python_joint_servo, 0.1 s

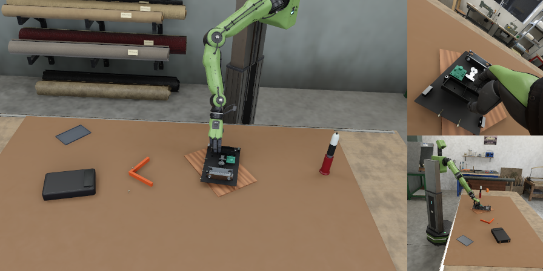R joints -49 59 69 -14 110, 141 -645 822, 3 5 -100, 48 -88 -3, 28, tips 16 26 124, 24 69 125, 7 69 125, -10 43 56. Torso joints 850. Base. Camera 888 -1853 1953, -45 66 -60, 80 60 4
arm.servo_j([-0.857, 1.025, 1.208, -0.246, 1.927])
arm.gripper.move(0.028)
arm.move_thumb(0.016, 0.026, 0.124)
arm.move_index(0.024, 0.069, 0.125)
arm.move_middle(0.007, 0.069, 0.125)
arm.move_ring(-0.010, 0.043, 0.056)
torso.move(0.850)
base.move(0.000, 0.000, 0.000)

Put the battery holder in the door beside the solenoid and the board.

arm.servo_j([-0.840, 1.023, 1.191, -0.241, 1.917])
arm.gripper.move(0.014)
arm.move_thumb(0.016, 0.035, 0.122)
arm.move_index(0.023, 0.065, 0.125)
arm.move_middle(0.006, 0.065, 0.124)
arm.move_ring(-0.010, 0.042, 0.056)
